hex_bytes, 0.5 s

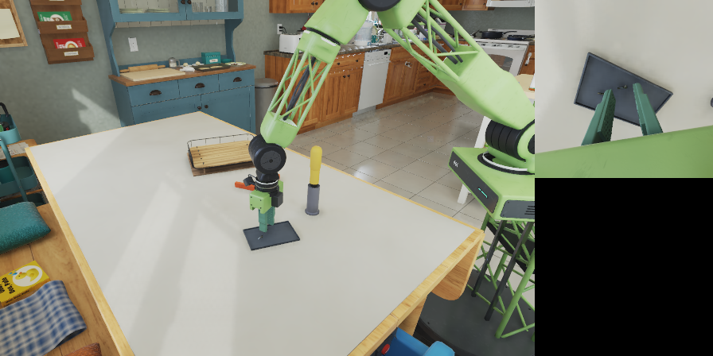R -4 582 789, 0 100 1, 52 0 85, 30. Base. Camera 600, 0 47 89, 100 1 0

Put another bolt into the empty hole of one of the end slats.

8037D68B08007FE81CD0B800800800
